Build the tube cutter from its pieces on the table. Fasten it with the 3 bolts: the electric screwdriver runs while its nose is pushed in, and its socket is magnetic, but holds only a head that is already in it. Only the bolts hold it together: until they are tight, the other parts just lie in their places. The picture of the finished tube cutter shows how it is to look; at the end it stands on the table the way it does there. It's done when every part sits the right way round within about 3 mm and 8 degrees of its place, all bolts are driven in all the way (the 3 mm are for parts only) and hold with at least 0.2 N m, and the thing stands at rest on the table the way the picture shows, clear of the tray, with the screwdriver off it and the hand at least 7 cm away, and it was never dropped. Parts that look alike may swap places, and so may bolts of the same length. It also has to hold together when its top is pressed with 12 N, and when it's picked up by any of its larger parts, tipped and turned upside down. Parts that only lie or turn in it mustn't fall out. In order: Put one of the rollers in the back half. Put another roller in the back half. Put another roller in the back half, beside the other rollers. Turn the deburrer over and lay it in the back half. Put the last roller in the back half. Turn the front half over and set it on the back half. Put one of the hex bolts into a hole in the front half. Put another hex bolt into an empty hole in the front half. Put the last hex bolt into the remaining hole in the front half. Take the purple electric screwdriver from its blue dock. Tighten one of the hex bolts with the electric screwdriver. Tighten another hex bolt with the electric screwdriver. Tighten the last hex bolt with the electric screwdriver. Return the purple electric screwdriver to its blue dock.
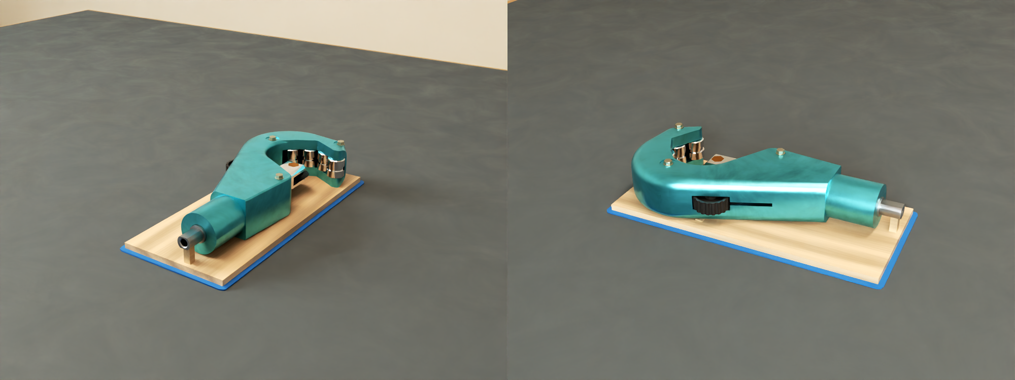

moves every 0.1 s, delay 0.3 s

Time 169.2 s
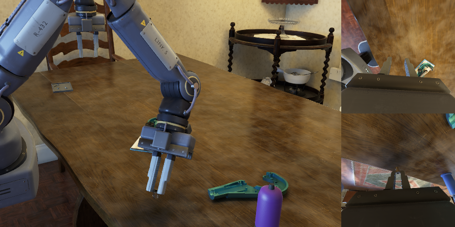C521 R494614427478583449594504466014e463505437 L436577564500600499598500520036e364490553

R500487551508478499500
R499488554507477499500
R499490554506477499500
R501492554505478498500
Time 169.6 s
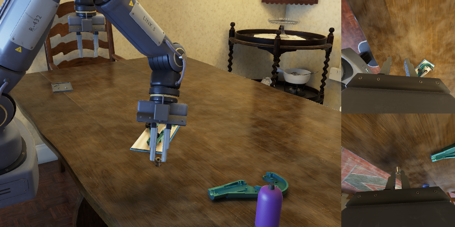C521 R495606450496590456600506502014e455498438 L436577564500600499598500520036e364490553

R502494554505478497500
R502495554504478497500
R502495553503478497500
R502495554502477496500
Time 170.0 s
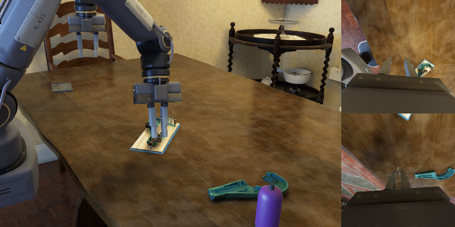C521 R495602472511593464594502535014e454498444 L436577564500600499598500520036e364490553

R502496555501477495500
R502497555500478495500
R502497553500478495500
R502499552499477494500
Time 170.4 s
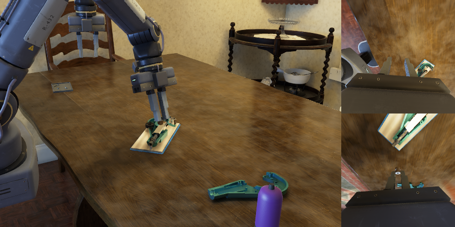C521 R497601492524593471580498560014e454500451 L436577564500600499598500520036e364490553

R502501553498476493500
R501503552497477493500
R501506552496477492500
R500510550495477491500
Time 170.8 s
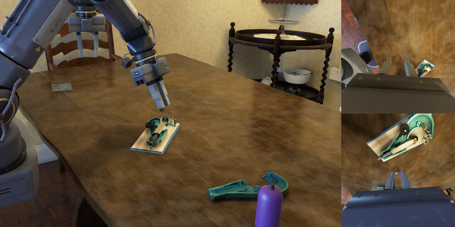C521 R498600514539590480557494582014e455503462 L436577564500600499598500520036e364490553

R501515544494478491500
R501519535495481492500
R500521519496487494500
R500520507498492496500
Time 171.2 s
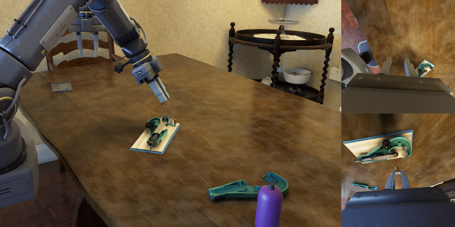C521 R499604535554584489526496596014e454510477 L436577565500600499598500520036e364490553

R501515501
R501509499500499500500
hold
hold
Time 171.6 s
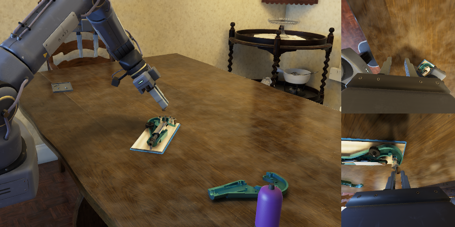C521 R499613543561579495509500600014e452518487 L436577565500600499598500520036e364490553

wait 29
R500500499
R501502498
R502504498500500499500
R501505498
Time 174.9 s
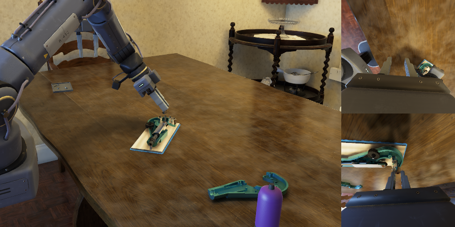C521 R500614543561579495509500600014e452518487 L436577565500600499598500520036e364490553

R499505499
R499504499
R499504499
R499504499
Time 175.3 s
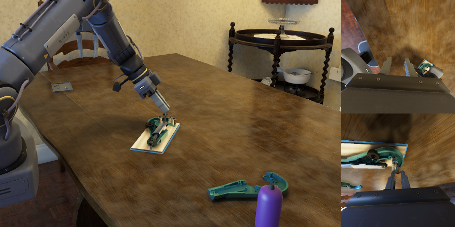C521 R500616543562579494509500600014e453519488 L436577565500600499598500520036e364490553

R499504500
R499505500
R499505500
R499505499
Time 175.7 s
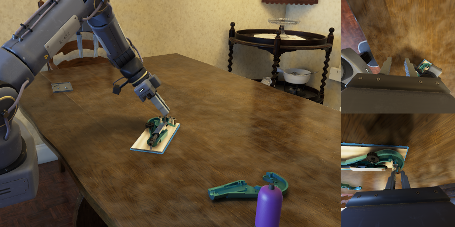C521 R500618543562578495509500600014e453520489 L436577565500600499598500520036e364490553

R499504499
R499504499
R499503499
hold
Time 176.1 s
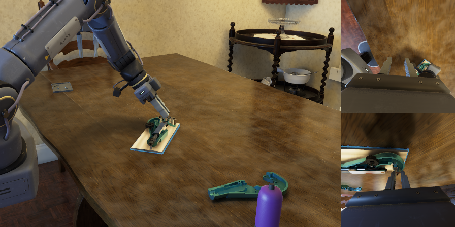C521 R500620543562578494509500600014e453521490 L436577565500600499598500520036e364490553

R499500499
hold
hold
hold
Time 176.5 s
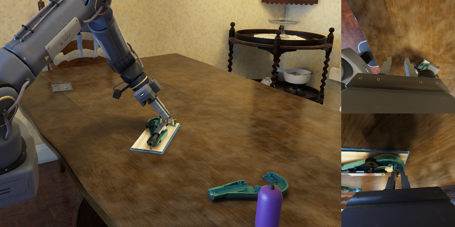C521 R500621543562578495509500600014e453522490 L436577565500600499598500520036e364490553

R499500499500500501515
R499500499500500501507
hold
hold
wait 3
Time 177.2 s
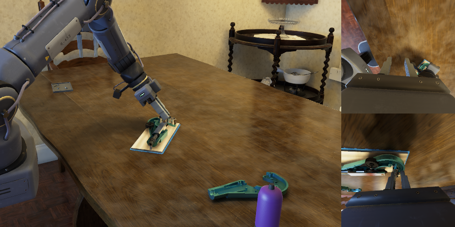C521 R500621543561579494509500600020e453522490 L436577565500600499598500520036e364490553

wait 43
R500498499
R500492500
R501484498502502500525
R503474494506508501500
R506469486511515503500
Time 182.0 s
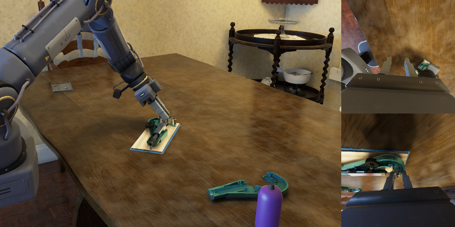C521 R500621543561579494509500600021e453522490 L436577565500600499598500520036e364490553

R513470475517523505500
R518476465520529505500
R521483460520531506500
R522488457518531506500
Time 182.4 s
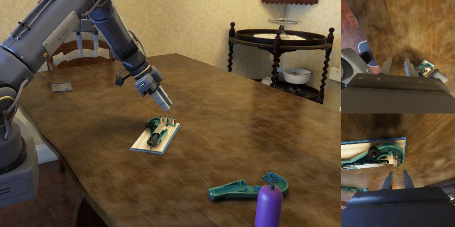C521 R502611539558581495524489597034e453516484 L436577565500600499598500520036e364490553

R525489454518532506500
R526490454517532506500
R527493454516532507500
R529495453515532507500
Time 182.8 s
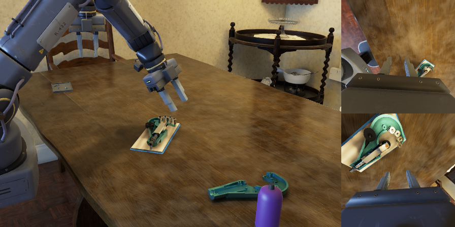C521 R512603520548588495568467565046e457507465 L436577564500600499598500520036e364490553

R528497455514532506500
R527498454513533506500
R526499454512533506500
R526499455511532506500
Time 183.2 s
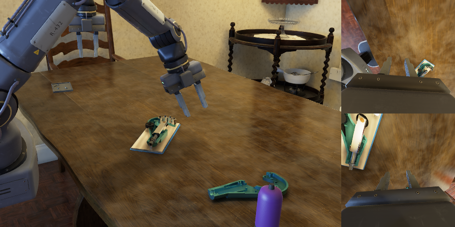C521 R522601504538592495589464527046e460505455 L436577564500600499598500520036e364490553

R527499455510533506500
R527500455510534507500
R527502454509534507500
R526504455507534507500
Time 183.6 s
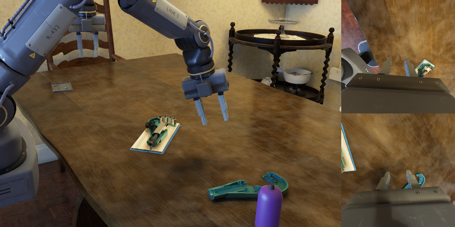C521 R533601485528596496593472476046e464506445 L436577564500600499598500520036e364490553

R526505454506535507500
R526508456506536507500
R525511457505536506500
R522514460504536506500
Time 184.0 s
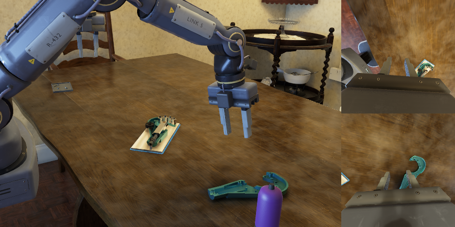C521 R546603464514599497567488427046e471513438 L436577564500600499598500520036e364490553

R518518466503533506500
R514521474502529506500
R509524483501522505500
R504521492500513502500
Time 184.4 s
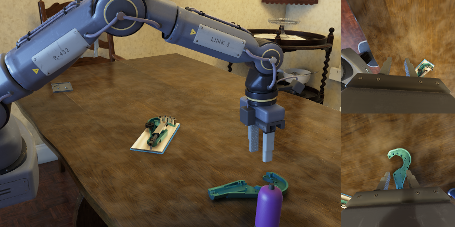C521 R556609447504600499523498403046e479525435 L436577564500600499598500520036e364490553

R501516497500506501500
R500510499500502500500
R499505500
hold
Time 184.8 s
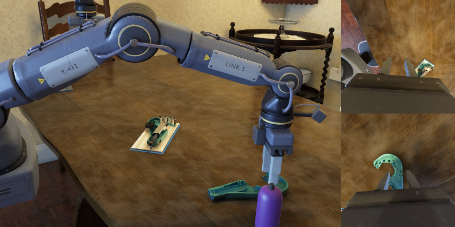C521 R559617443499600499501499400046e484533435 L437577564500600499598500520036e364490553

hold
hold
hold
hold
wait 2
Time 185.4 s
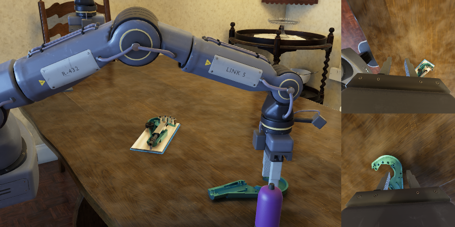C521 R559619442498600500500500400046e485535435 L437577564500600499598500520036e364490553

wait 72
R498499500
R496501500
R494505500
R495510499501500499500
R496513499
R498514499
R499512501
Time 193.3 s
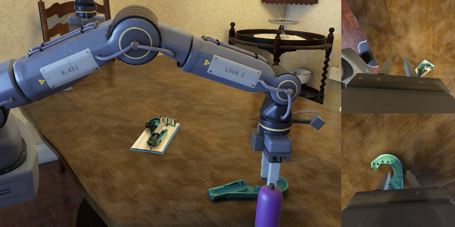C521 R557621443498600500500500400046e484534434 L436577564500600499598500520036e364490553

R500508500
R500505499
hold
R499500500
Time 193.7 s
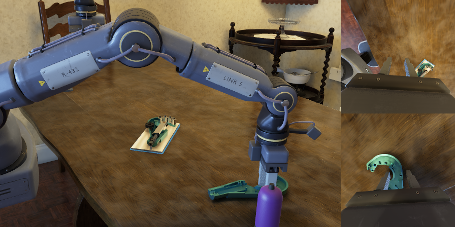C521 R557627442499600500500500400046e485537434 L437577564500600499598500520036e364490553

R499499500500500500460
R499499500500500500460
R499499500500500500460
hold
R498498500500500500460
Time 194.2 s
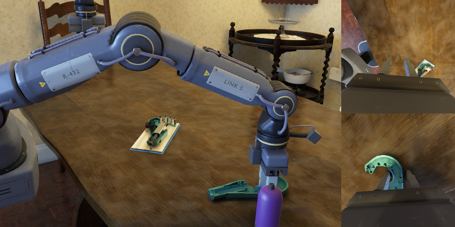C521 R557628442499600500500500400046e486537434 L436577564500600499598500520036e364490553

R498499499499500500471
hold
hold
hold
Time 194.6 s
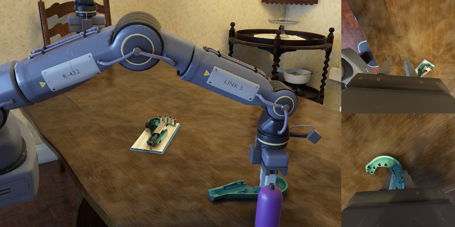C521 R557628442499600500500500400028e486537434 L437577564500600499598500520036e364490553

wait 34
R499495500 L500499499498499499540
R499489500 L502498497496499497500
R499478501502501501500 L508495492491497494500
R496466503505502503500 L516491486485495491500
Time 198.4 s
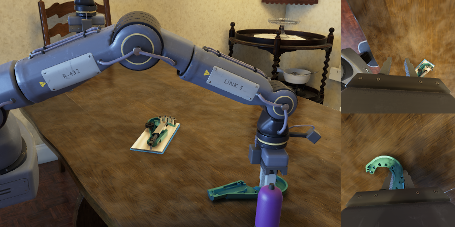C521 R557628442499600500500500400028e485537434 L437577564500600498598500521036e364490554

R490460509510506506500 L526485479479493488500
R481462516515510511500 L533480472475492486500
R474468522518512515500 L538477467472492486500e507508514
R470472526520513517500 L540476464471492486500
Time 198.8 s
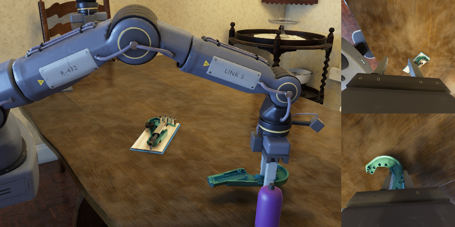C521 R556618443496600504498504400028e484534433 L442574560510598483596495526063e363490554

R468475529520513518500 L540477464471493487500
R466477530519512519500 L539477464471494488500
R464479530518511521500 L539479464471494489500
R464481529518510521500 L538481465473495490500
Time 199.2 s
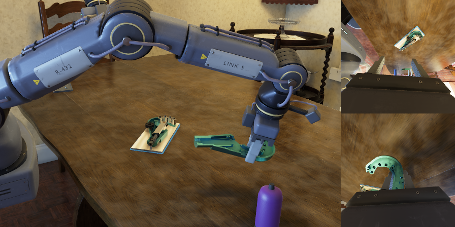C521 R547606452480593531478527406028e482530428 L458565546531581450591490540076e366493559

R463482528517510522500 L536486465475496491500
R462481529517510523500e496498484 L531492467479497492500
R462482530516508523500 L524499471485498495500
R463482531516507523500 L517504475492499497500
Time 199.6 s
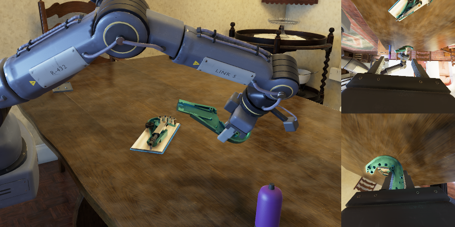C521 R533598464463573558454540421028e480528422 L474557531545550426587496550076e373498565

R463482532515506524500 L511506480
R463482531515505525500 L506505487
R462481532515504526500 L503503492
R463481532515503525500
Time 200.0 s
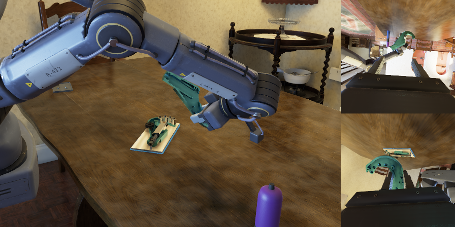C521 R518591477452543576433538436028e478527417 L484557520550533420585500553076e383504569

R463480533515501525500
R463480533514500525500
R464480532513499524500
R465480532512498522500
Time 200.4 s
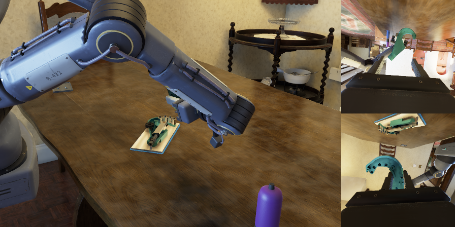C521 R502582492447502585417521448028e479529415 L486558517550533420585500553076e385506569

R472483528510498517500
R478486525508498513500 L499499500
R486489518505499507500
R491492512
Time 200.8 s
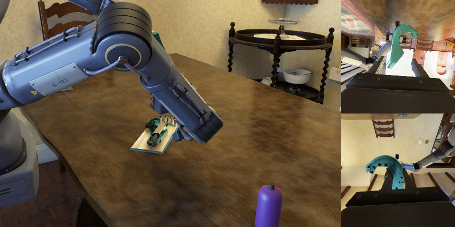C521 R489576504449474582415505448028e481532416 L486558517550533420585500553076e385505569

R495496506
R497498502500500500500
hold
hold
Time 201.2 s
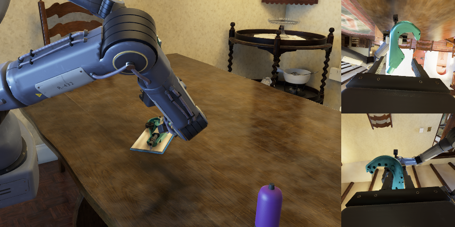C521 R485572511451465579415501447028e483535419 L486558517550533420585500553076e385505569

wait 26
L499500499
L500501496
L502502491500500499500
L503503487501500499500
L504504486501500499500
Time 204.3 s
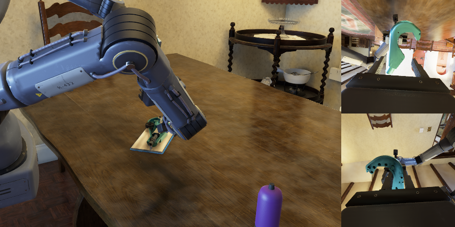C521 R484572511451465579415500447028e483535419 L486559517550533420585500553076e386506569

L505505487
L506505488
L505503490
L503502492
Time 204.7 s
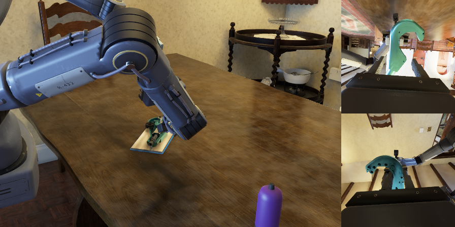C521 R484572511451465579415500447028e483535419 L487560512550533420585499553076e388506568

L502501495
hold
L499500499
L499500500500500500460
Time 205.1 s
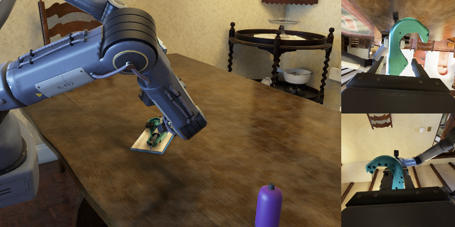C521 R484572511451465579415500447028e483535419 L490562508550533420585499553076e391507568

L499499500500500500460
L499499500500500500460
L498499500500500500460
L498499500500500500460
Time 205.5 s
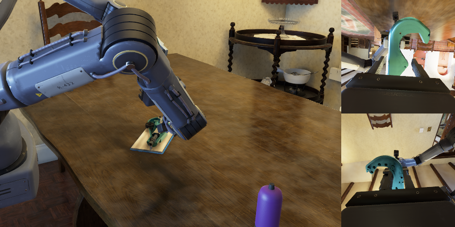C521 R484572511451465579415500447028e483535419 L490562507550533420585499553076e392508567

L498499500500500500490
R499499500 L499499500500500500490
L499499500500500500490
hold
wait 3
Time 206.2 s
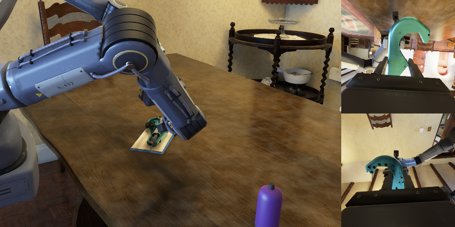C521 R484572511451464579415500447028e483535419 L490562507550534420585499553056e392508567

hold
hold
hold
hold
hold
hold
hold
R499499500500500500518
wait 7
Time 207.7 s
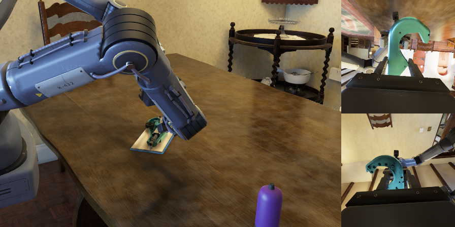C521 R484572511451464579415500447046e483535419 L490562507550534420585499553056e392508567

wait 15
R501501497 L496498503
R504504492 L493496507
R508510483496500496500 L490496515503501500500
R510515474491501492500 L488498522509501502500
R507519467484501485500 L489506523516503504500
R500521465478500479500 L493518517521504506500
R493522465473500475500 L499529512525505507500
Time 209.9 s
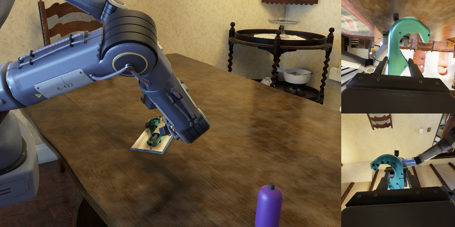C521 R486574508450467580415501447046e483535418 L488561510550535420585498552056e389506568

R489523466471499473500 L502535510526506508500
R488522467472498474500 L503536507526506508500
R487522467471497473500 L504538506526507509500
R486520466470496474500 L504539504526507509500
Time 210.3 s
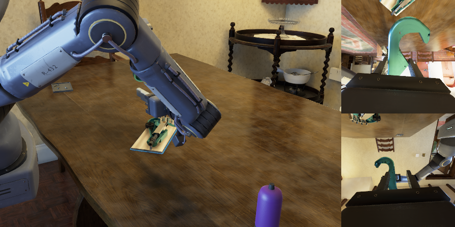C521 R487583493447506585415508447046e473521414 L486569518542559431588491546056e389502561

R485518466470495474500 L504540504525508510500
R485517466470495475500 L504541504524508510500
R485516465470494476500 L505544504524509511500
R487514467470494478500 L504544503523508511500
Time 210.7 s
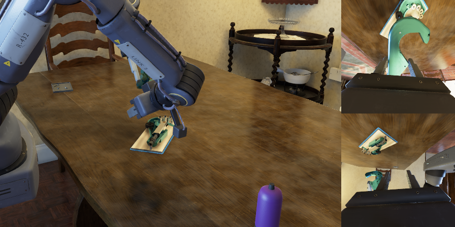C521 R482592480456557570422515439046e456503415 L488584520527585454594487533056e400503549

R490512470472494479500 L503543503520508511500
R493508477476495482500 L501537503514506508500
R495505483480495486500 L500531502508503505500
R497502488485496490500 L499522501504501502500
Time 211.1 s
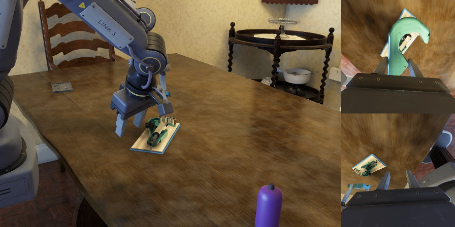C521 R476599466478591535432511428046e439492416 L490602522509598484598494517056e414510534

R498501493490498494500 L499514500
R498500497494499497500 L499506500
L499502500
R499499500
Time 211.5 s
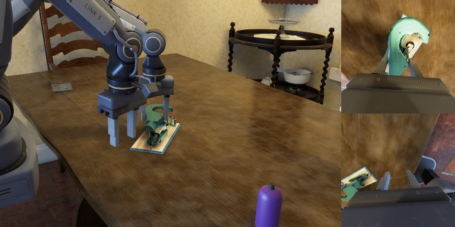C521 R475601458497600505438502421046e433490417 L491617523500600498599500511056e423519527

hold
hold
hold
hold
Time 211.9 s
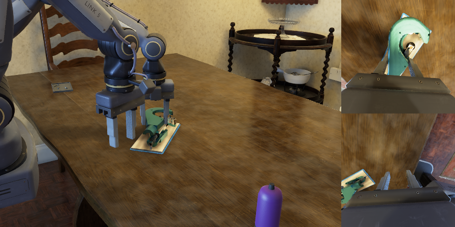C521 R474602458499600501439500421046e433490417 L491618523500600498599500511056e423520527

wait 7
L498499500501500500500
hold
hold
hold
hold
hold
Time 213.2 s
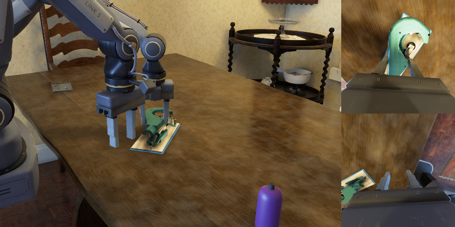C521 R475602458499600501439500421046e433490417 L491618523500600499599500511056e423520526

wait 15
L501499500
L503500500
L504501501
L504500501
L503500500500501500500
L503501500
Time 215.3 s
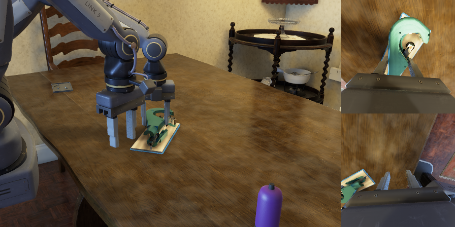C521 R475602458499600501439500421046e433490417 L492619523500600499599500511056e424520526

L502503501
L500504501
L499504500
L498504500
